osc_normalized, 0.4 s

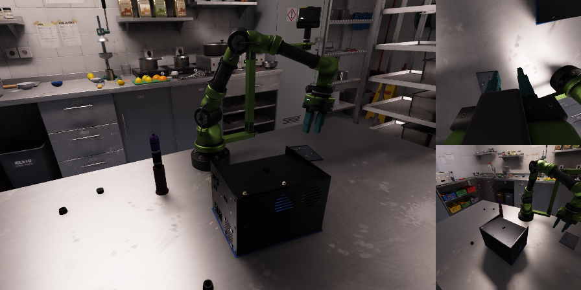R 265 298 186, -2 -15 -99, -12 -98 16, 38. Camera 886 -369 524, -83 38 -42, 43 90 -3

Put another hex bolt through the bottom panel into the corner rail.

[-0.330, 0.407, -0.234, 0.151, -0.068, -0.581, 0.18]
